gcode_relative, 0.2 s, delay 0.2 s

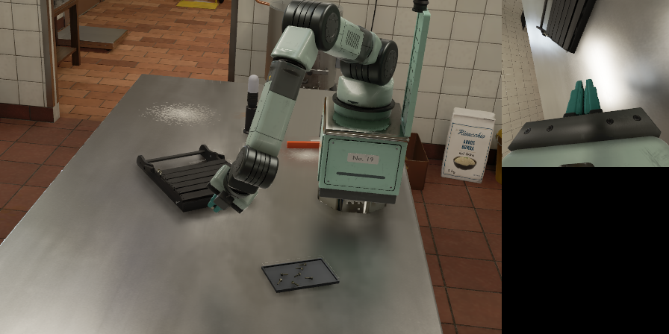R 327 338 118, 41 -57 -71, -82 11 -56, 6. Camera 143 1740 874, 7 -90 -42, -99 -11 6

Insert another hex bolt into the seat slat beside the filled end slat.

G91 G1 X26.5 Y-26.1 Z3.0 A7.2 B-5.0 C-16.1 S5.3
